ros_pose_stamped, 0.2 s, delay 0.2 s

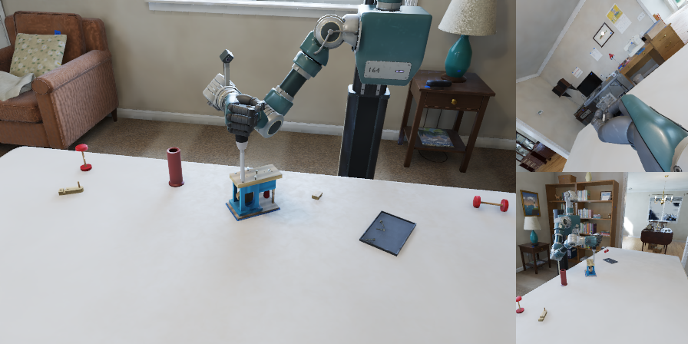R 557 -298 302, 35 93 -5, 94 -35 5, 0, tips 36 65 103, 20 41 66, 5 39 66, -10 34 66, -22 30 63. Base. Camera 1397 -197 662, -85 -12 -51, -15 99 1
pose: {position: {x: 0.5575, y: -0.2977, z: 0.3020}, orientation: {x: -0.588, y: -0.427, z: -0.574, w: 0.378}}
gripper: {position: 0.0000}
thumb: {thumb_x: 0.0361, thumb_y: 0.0648, thumb_z: 0.1026}
index: {index_x: 0.0204, index_y: 0.0409, index_z: 0.0657}
middle: {middle_x: 0.0052, middle_y: 0.0392, middle_z: 0.0665}
ring: {ring_x: -0.0095, ring_y: 0.0345, ring_z: 0.0657}
little: {little_x: -0.0216, little_y: 0.0300, little_z: 0.0633}
base: {forward: 0.0000, left: 0.0000, turn_left: 0.000}

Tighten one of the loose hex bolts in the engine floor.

pose: {position: {x: 0.5584, y: -0.2956, z: 0.2984}, orientation: {x: -0.586, y: -0.424, z: -0.576, w: 0.379}}
thumb: {thumb_x: 0.0341, thumb_y: 0.0678, thumb_z: 0.1006}
index: {index_x: 0.0207, index_y: 0.0458, index_z: 0.0556}
middle: {middle_x: 0.0048, middle_y: 0.0442, middle_z: 0.0544}
ring: {ring_x: -0.0103, ring_y: 0.0395, ring_z: 0.0467}
little: {little_x: -0.0220, little_y: 0.0406, little_z: 0.0453}
